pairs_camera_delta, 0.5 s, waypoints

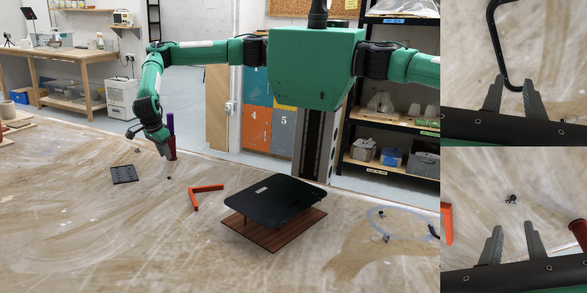R -206 31 1341, 24 80 56, -67 -28 69, 30. L 627 236 815, 0 92 38, -97 -9 21, 27. Base. Camera 650, 1 -92 -38

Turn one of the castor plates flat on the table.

R: position x=-17 y=+46 z=+19 rotation rx=+1.1 ry=+19.7 rz=+6.7 | L: position x=+40 y=+49 z=-3 rotation rx=-0.2 ry=-18.8 rz=-7.8 | base forward=+0 left=+0 turn_left=+0.0
